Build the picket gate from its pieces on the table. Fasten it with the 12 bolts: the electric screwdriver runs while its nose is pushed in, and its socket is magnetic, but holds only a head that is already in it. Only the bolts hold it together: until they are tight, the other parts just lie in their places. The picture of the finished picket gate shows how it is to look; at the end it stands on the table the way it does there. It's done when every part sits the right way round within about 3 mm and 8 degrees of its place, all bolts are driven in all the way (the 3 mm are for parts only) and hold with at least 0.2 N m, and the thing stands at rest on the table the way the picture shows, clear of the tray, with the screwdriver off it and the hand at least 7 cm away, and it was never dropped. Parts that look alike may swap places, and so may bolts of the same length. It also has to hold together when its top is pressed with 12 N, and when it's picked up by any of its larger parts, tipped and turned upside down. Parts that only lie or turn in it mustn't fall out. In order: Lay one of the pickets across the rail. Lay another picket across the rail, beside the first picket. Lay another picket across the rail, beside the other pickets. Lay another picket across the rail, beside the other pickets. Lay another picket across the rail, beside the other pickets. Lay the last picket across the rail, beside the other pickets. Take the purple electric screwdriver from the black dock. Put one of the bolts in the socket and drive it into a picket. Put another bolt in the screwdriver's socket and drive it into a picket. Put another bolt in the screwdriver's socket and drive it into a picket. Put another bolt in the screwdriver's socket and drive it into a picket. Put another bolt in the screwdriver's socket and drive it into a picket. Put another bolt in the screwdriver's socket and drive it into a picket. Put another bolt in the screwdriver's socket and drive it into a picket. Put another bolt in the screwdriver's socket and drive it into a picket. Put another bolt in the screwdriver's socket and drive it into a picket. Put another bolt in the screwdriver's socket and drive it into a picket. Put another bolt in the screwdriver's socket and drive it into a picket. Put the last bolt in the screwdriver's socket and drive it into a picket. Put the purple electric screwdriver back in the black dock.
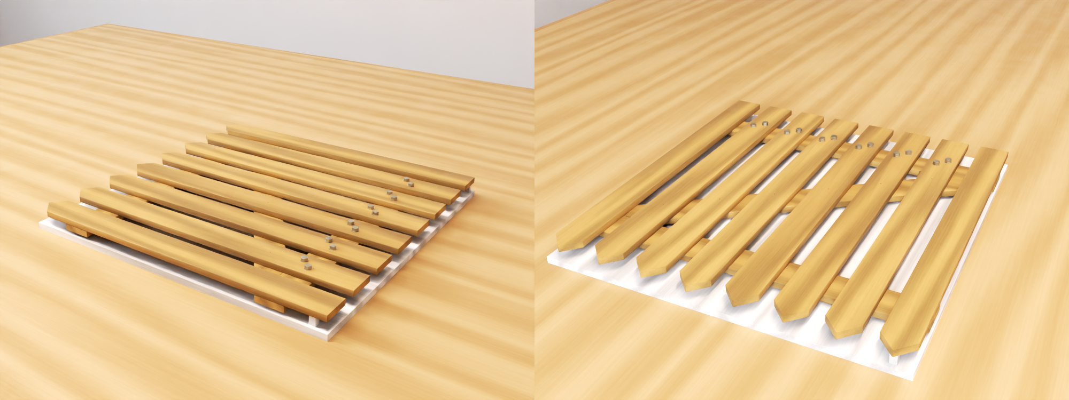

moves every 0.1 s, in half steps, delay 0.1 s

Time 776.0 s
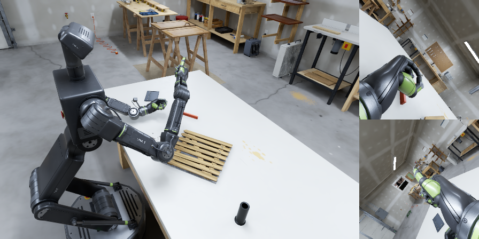C536 R496633553434489574575485564000t569593579i522538570m506532559r489529557l473538570e488688444 L490706568595486473474511404000t518460606i519447607m507456569r490459561l479460555e369701577

R465474521498494499500 L541480412485482490500
R470478517500494500500 L531482430489486491500
R480484512 L522488451492492494500e540516455
R489492507 L512492473495496496500
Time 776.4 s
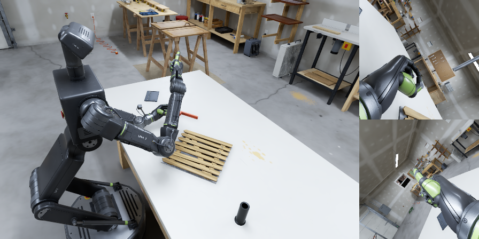C536 R488627558430489571572486568000t569593579i522538570m506532559r489529557l473538570e489685451 L499701550596476488488501401000t518460606i519447607m507456569r490459561l479460555e383711557

R493494502500500497500
hold
hold
L497498497
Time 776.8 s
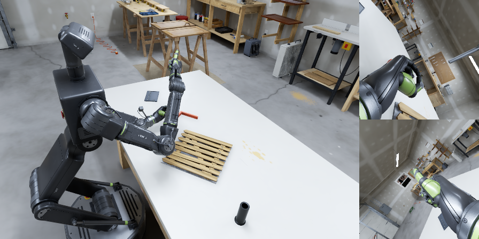C536 R487627559430489571572485568000t569593579i522538570m506532559r489529557l473538570e489685451 L501701548596475489489500401000t518460606i519447607m507456569r490459561l479460555e385712556

hold
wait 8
Lt500499500
hold
hold
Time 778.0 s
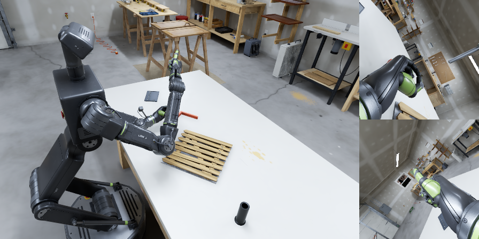C536 R487627559430489571572485568000t569593579i522538570m506532559r489529557l473538570e489685451 L501701548596475489489500401000t518460606i519447607m507456569r490459561l479460555e384712556

hold
hold
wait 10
R498504499500502500500
R500516500500504500500
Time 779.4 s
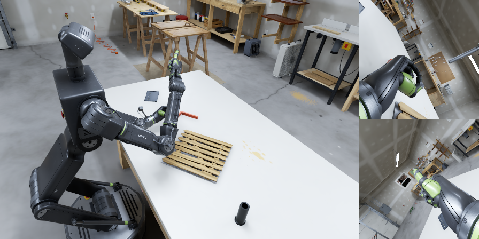C536 R487627559431489571572485568000t569593579i522538570m506532559r489529557l473538570e488685451 L501701548596475489489500401000t518460606i519447607m507456569r490459561l479460555e384712556

R502534501498510499500
R503550503498516499500
R503558503500518500500
R502556504500516500500e470536486
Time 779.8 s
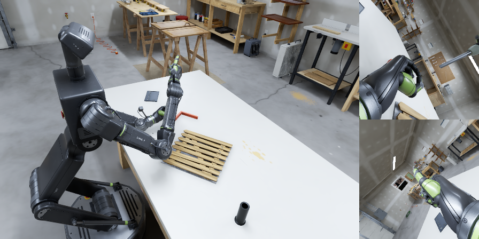C536 R489636560437489577578485561000t569593579i522538570m506532559r489529557l473538570e485690449 L501701548596475489489500401000t518460606i519447607m507456569r490459561l479460555e384712556

R502544501500514500500e480522486
R500528500498508499500
R498512499
R498504499
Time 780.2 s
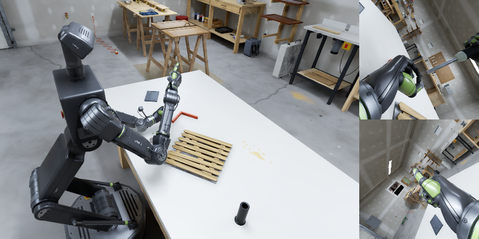C536 R489645560443489582582485555000t569593579i522538570m506532559r489529557l473538570e480696446 L501701548596475489489500401000t518460606i519447607m507456569r490459561l479460555e384712556

R498502499
R498500499
R498500499
L498496499
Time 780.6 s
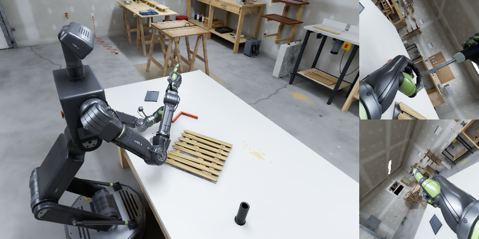C536 R489646560443489582582485555000t569593579i522538570m506532559r489529557l473538570e480696446 L501701548596475489489500401000t518460606i519447607m507456569r490459561l479460555e384712556

R498498499
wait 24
R498500499
R498506499
R498508499
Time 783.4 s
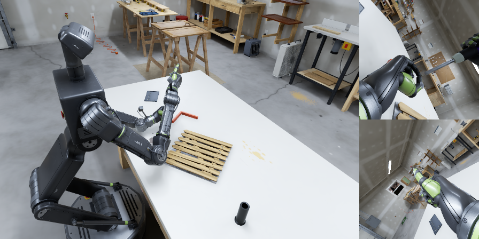C536 R490646560443489582582485555000t569593579i522538570m506532559r489529557l473538570e480696445 L501700548596475489489500401000t518460606i519447607m507456569r490459561l479460555e384712556

hold
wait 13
R497500500
R496504502
R496506499
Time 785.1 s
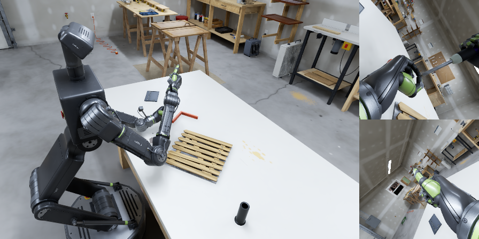C536 R490647561443489582582485555000t569593579i522538570m506532559r489529557l473538570e480696445 L501700548596475489489500401000t518460606i519447607m507456569r490459561l479460555e384712556

R498504496
R500502497 Li500502499
R498500499500502500500
hold
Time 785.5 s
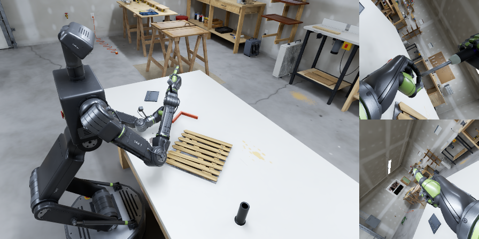C536 R490649560443490582582485555000t569593579i522538570m506532559r489529557l473538570e479697444 L501701548596475489489500401000t517460606i519447607m507456569r490459561l479460555e384712556

R497496497
R498492499
R498488499
R497484500
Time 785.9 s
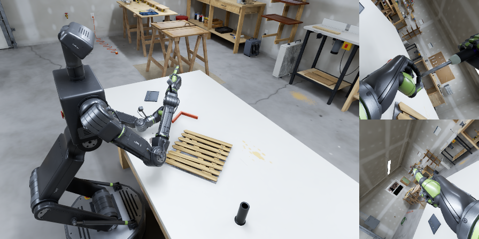C536 R490648560444489582583486555000t569593579i522538570m506532559r489529557l473538570e479697445 L500700548596475489489500401000t517460606i519447607m507456569r490459561l479460555e384712556

R496482499
R497486497
R498492499
hold
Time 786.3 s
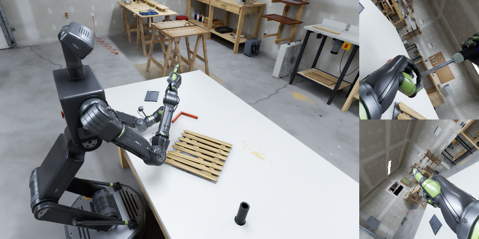C536 R489646561444489582583486554000t569593579i522538570m506532559r489529557l473538570e479697446 L501700548596475489489500401000t518460606i519447607m507456569r490459561l479460555e384712556

R498496499
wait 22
R498502499
R500508497
R501508496
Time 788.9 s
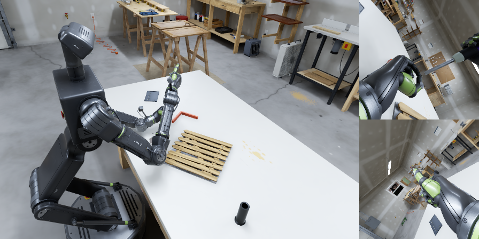C536 R490646561444489582583486554000t569593579i522538570m506532559r489529557l473538570e479697445 L501700548596475489489500401000t518460606i519447607m507456569r490459561l479460555e384712556

hold
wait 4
R497498497
hold
hold
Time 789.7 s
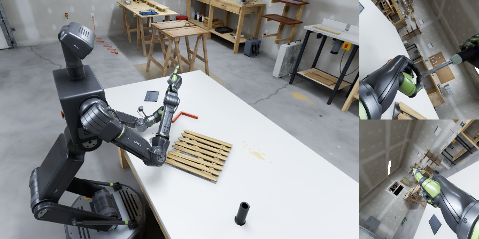C536 R490648560444489582583486554000t569593579i522538570m506532559r489529557l473538570e479697445 L501700548596475489489500401000t518460606i519447607m507456569r490459561l479460555e384712556

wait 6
R499500502
R499504502
R497504500
R497502497
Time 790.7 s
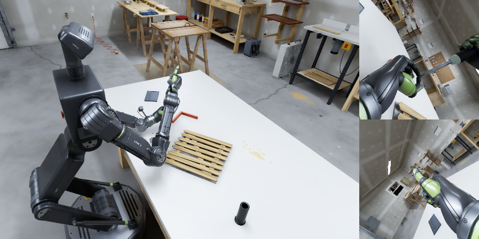C536 R490648560444489582583485554000t569593579i522538570m506532559r489529557l473538570e479697445 L501701548596475489489500401000t518460606i519447607m507456569r490459561l479460555e384712556

hold
R498496499 Li500501499
R498492499
R498488499
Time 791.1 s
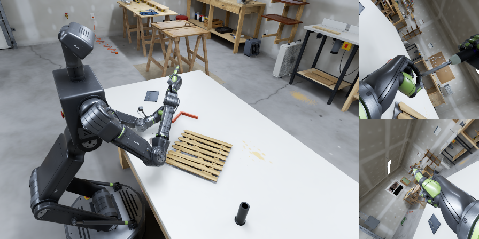C536 R490648560444489582583486555000t569593579i522538570m506532559r489529557l473538570e479697445 L501700548596475489489500401000t517460606i519447607m507456569r490459561l479460555e384712556

R498484499
R498482499 Li500501500
hold
R497492497
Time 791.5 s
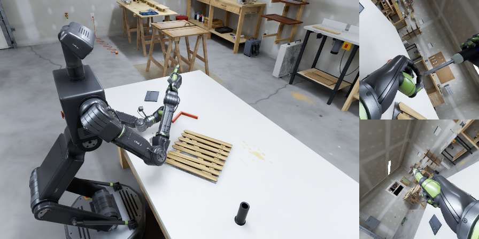C536 R490646560444489582583486554000t569593579i522538570m506532559r489529557l473538570e479696446 L501700548596475489489500401000t518460606i519447607m507456569r490459561l479460555e384712556

Lt501498499
hold
hold
hold
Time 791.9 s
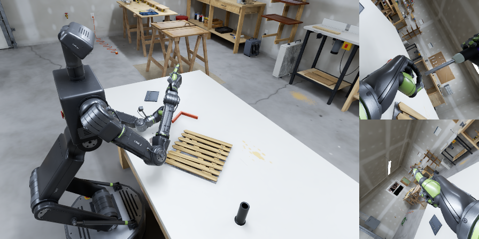C536 R490646560444489582583486554000t569593579i522538570m506532559r489529557l473538570e479697446 L501700548596475489489500401000t518460606i519447608m507456569r490459561l479460555e384712556

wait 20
R498500499
R498504499
R498508499
hold
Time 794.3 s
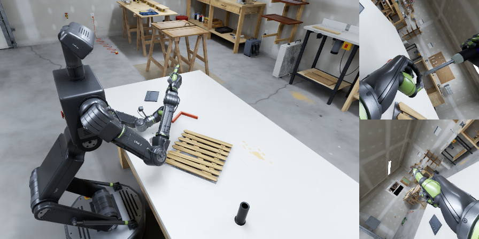C536 R490647560444489582583486554000t569593579i522538570m506532559r489529557l473538570e479697445 L501700548596475489489500401000t518460606i519447608m507456569r490459561l479460555e384712556

Lt500499500
hold
hold
hold
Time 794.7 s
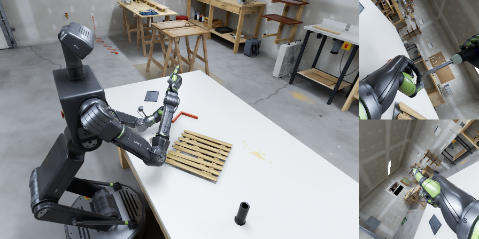C536 R490647560444489582583486554000t569593579i522538570m506532559r489529557l473538570e479697445 L501700548596475489489500401000t518460607i519447608m507456569r490459561l479460555e384712556

Lt500499499i501502499
hold
Li500502499
hold
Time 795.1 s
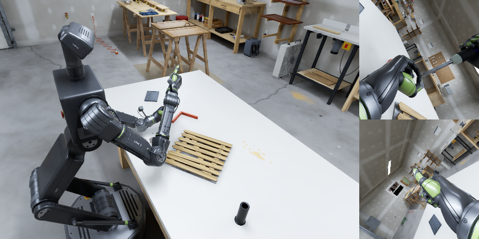C536 R490647560444489582583486554000t569593579i522538570m506532559r489529557l473538570e479697445 L501700548596475489489500401000t518460607i520447607m507456569r490459561l479460555e384712556

hold
Lt500498499
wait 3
R496500499
R496506499
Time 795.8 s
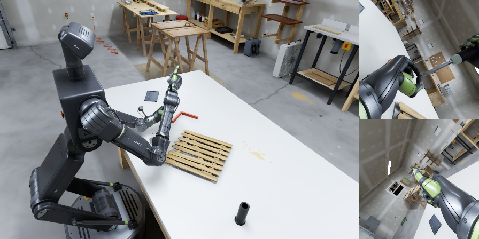C536 R490647560444489582583486554000t569593579i522538570m506532559r489529557l473538570e479697445 L501700548596475489489500401000t518460607i519447607m507456569r490459561l479460555e384712556

R496508499
R498504499
hold
R498498499
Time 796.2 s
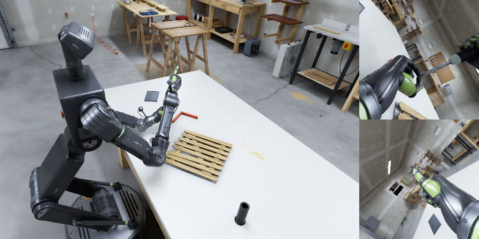C536 R490649560444489582583485554000t569593579i522538570m506532559r489529557l473538570e479697444 L500701548596475489489500401000t517460607i519447608m507456569r490459561l479460555e384712556

R498494499
R498488499
R498486499
R497486500
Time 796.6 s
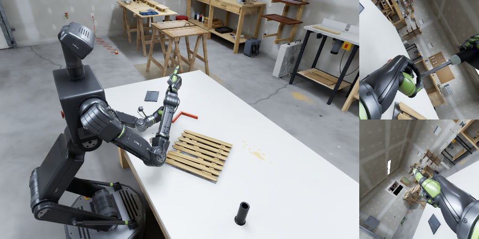C536 R490648560444489582583486555000t569593579i522538570m506532559r489529557l473538570e479697445 L501700548596475489489500401000t518460607i519447608m507456569r490459561l479460555e384712557

R496488499
R497490497
hold
hold
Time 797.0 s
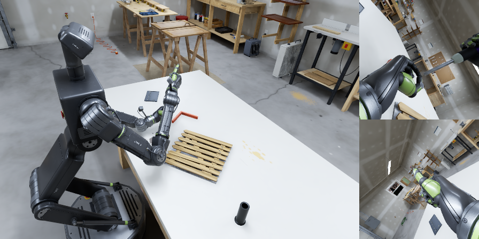C536 R490646560444489582583486554000t569593579i522538570m506532559r489529557l473538570e479697446 L501700548596475489489500401000t518460607i519447608m507456569r490459561l479460555e384712556

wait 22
R498498499
R502500501500512497500
R507502504498524499500
R505502504500520500500
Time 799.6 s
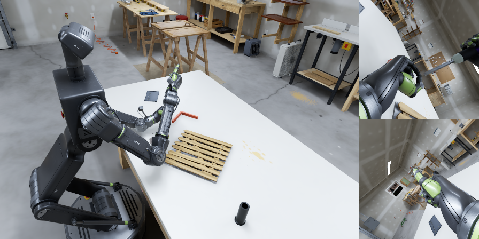C536 R490647561447489584584485552000t569593579i522538570m506532559r489529557l473538570e477698447 L501700548596475489489500401000t518460607i519447608m507456569r490459561l479460555e384712556

R502502501500510500500e486508507
hold
hold
hold
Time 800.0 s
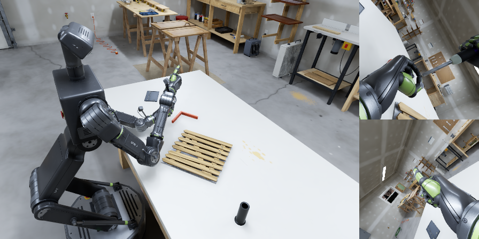C536 R492648561455489588589485544000t569593579i522538570m506532559r489529557l473538570e471702450 L500700548596475489489500401000t518460607i519447608m507456569r490459561l479460555e384712556

hold
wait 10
R498498499
R497502497
R498508496
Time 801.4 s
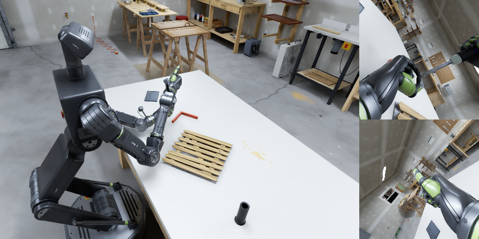C536 R492648561455489588589485544000t569593579i522538570m506532559r489529557l473538570e471702449 L501700548596475489489500401000t518460607i519447608m507456569r490459561l479460555e384712556

hold
R498500499
hold
R497494500
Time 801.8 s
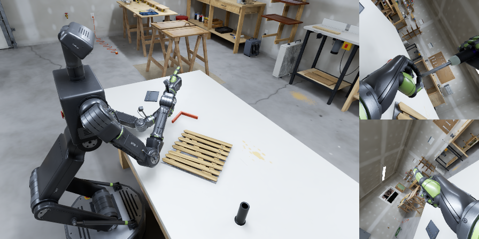C536 R492649561455489588589485544000t569593579i522538570m506532559r489529557l473538569e471702449 L501701548596475489489500401000t518460607i519447608m507456569r490459561l479460555e384712556

R498490499
R497486497
R497482497
R498482499
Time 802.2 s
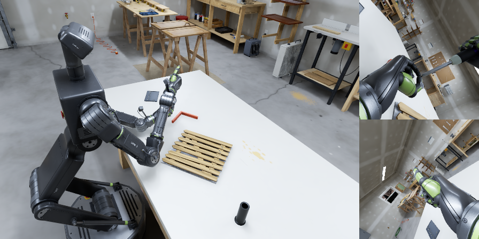C536 R491647561455489588589485544000t569593579i522538570m506532559r489529557l473538569e471702450 L501700548596475489489500401000t518460607i519447608m507456569r490459561l479460555e384712556

R498486499
hold
Li500501500
R498498499 L498500499
R498496499 L498498499
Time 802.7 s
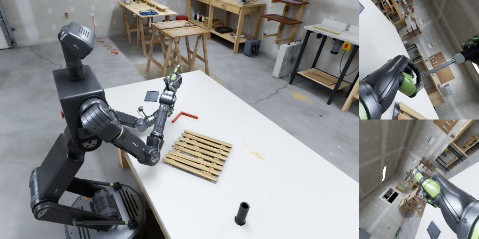C536 R491646561455489588589485544000t569593579i522538570m506532559r489529557l473538569e472701450 L501700548596475489489500401000t518459606i519448607m507456569r490459561l479460555e384712556

hold
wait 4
R497498497
R497500497
R498496499
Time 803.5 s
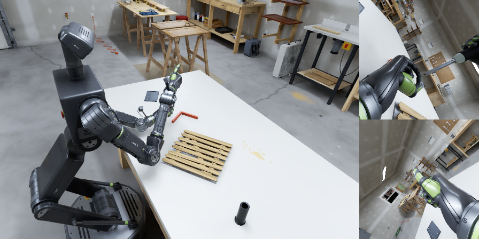C536 R491646561455489588589485544000t569593579i522538570m506532559r489529557l473538569e472701450 L501700548596475489489500401000t518459606i519448608m507456569r490459561l479460555e384712556

hold
hold
hold
hold
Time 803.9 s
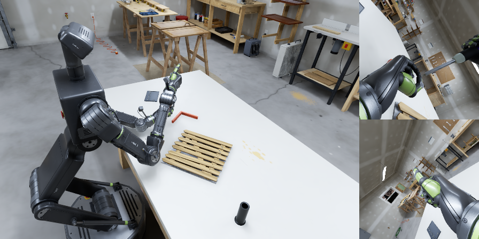C536 R492645561455489588589485544000t569593579i522538570m506532559r489529557l473538569e472701451 L501700548596475489489500401000t518459606i519448608m507456569r490459561l479460555e384712556

hold
R498498499
R498500499498500499500e512494492
hold
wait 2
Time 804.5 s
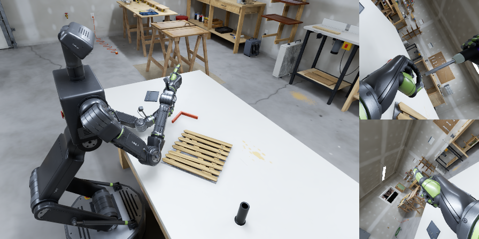C536 R492646561455489588589485544000t569593579i522538570m506532559r489529557l473538569e473701450 L501700548596475489489500401000t518459606i519448608m507456569r490459561l479460555e384712556

hold
hold
hold
hold
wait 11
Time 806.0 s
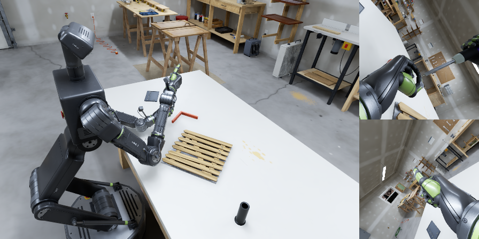C536 R492646561455489588589485544000t569593579i522538570m506532559r489529557l473538569e473701450 L501700548596475489489500401000t518459606i519448608m507456569r490459561l479460555e384712556

hold
hold
hold
hold
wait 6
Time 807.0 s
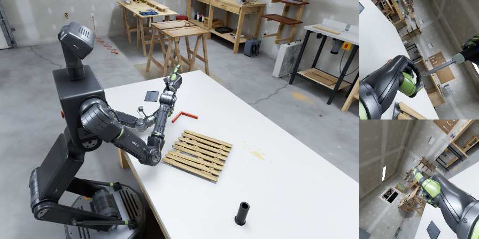C536 R492646561455489588589485544000t569593579i522538570m506532559r489529557l473538569e473701450 L501700548596475489489500401000t518459606i519448608m507456569r490459561l479460555e384712556

hold
hold
hold
hold
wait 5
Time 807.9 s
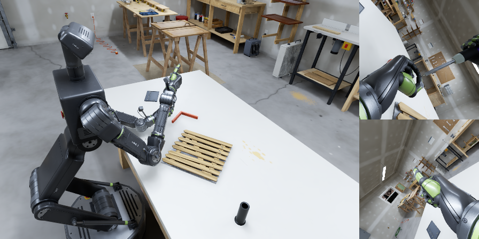C536 R492646561455489588589485544000t569593579i522538570m506532559r489529557l473538569e473701450 L501700548596475489489500401000t518459606i519448608m507456569r490459561l479460555e384712556

hold
hold
hold
hold
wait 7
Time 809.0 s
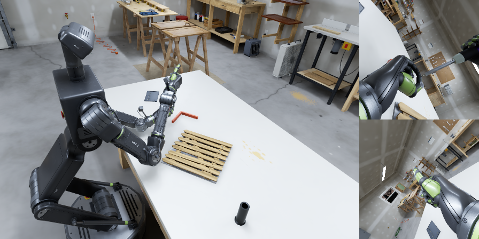C536 R492646561455489588589485544000t569593579i522538570m506532559r489529557l473538569e473701450 L501700548596475489489500401000t518459606i519448608m507456569r490459561l479460555e384712556

hold
hold
hold
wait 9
R497490497 Lt500500499i500499500m500500501r500501501l500500501
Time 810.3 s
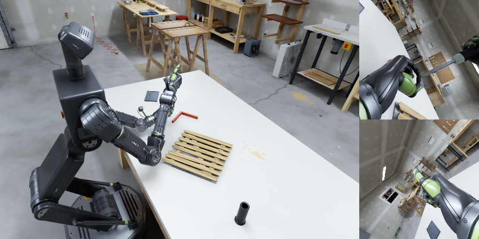C536 R492646561455489588589485544000t569593579i522538570m506532559r489529557l473538569e473701450 L501700548596475489489500401000t518459606i519448608m507456569r490459561l479460555e384712556

R498484496 Lt500503500i500496500m500501503r500501503l500500502
R503480490496500499500 L496498502500502500500t499506500i499493500m500500505r500502503
R507484482492502501500e517488488 L495496506500506503500t499503500i499496500m500501503r500501503l500500502
R512490473490504502500e526486475 L493496518501514506500m500500502r500500502l500500502
